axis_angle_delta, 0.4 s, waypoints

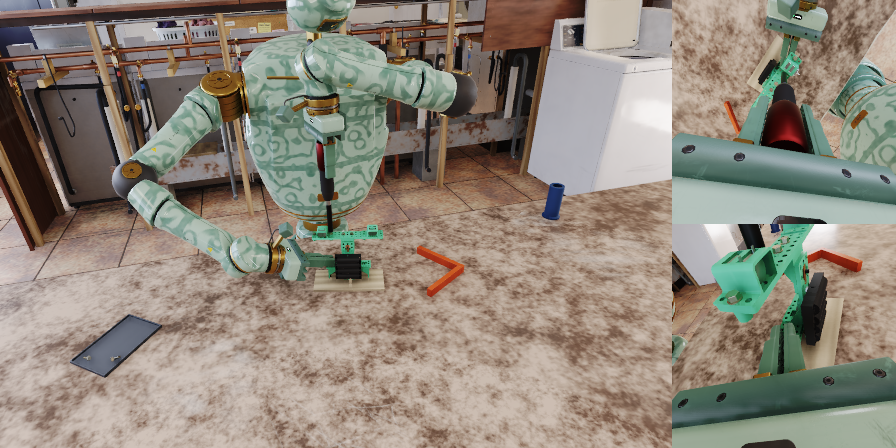R 401 -49 810, -17 93 -33, 98 18 0, 3. L 399 -40 1042, 1 0 -100, -98 -18 -1, 36. Base. Camera 1249 -181 1392, -86 16 -49, 21 98 -5

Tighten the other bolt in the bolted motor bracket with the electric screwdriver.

right position: 0.0 0.0 -0.3; rotation: -0.99 -0.11 -0.11 0.5; gripper: 0.7
left position: 0.0 0.0 -0.4; rotation: 0.05 -0.99 -0.13 0.1; gripper: 0.0
base: 0.0 0.0 0.0
